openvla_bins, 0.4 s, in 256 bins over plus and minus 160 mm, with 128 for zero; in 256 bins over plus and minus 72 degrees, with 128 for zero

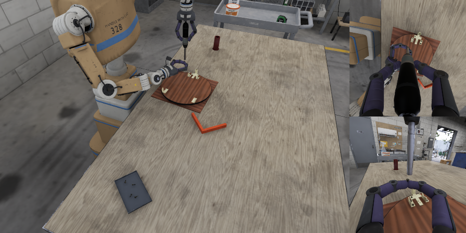R 60 -315 1301, 74 -48 48, 68 53 -51, 0, tips 0 -7 130, 0 6 130. L 58 -416 1190, 1 73 69, 99 9 -11, 24, tips 0 20 146, 0 -21 146. Base. Camera 824, 1 -70 -71

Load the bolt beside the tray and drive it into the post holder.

129 123 120 128 124 124 1 128 128 128 128 128 128 128 128 128 128 128 128 18 128 128 128 128 128 128 128 128 128
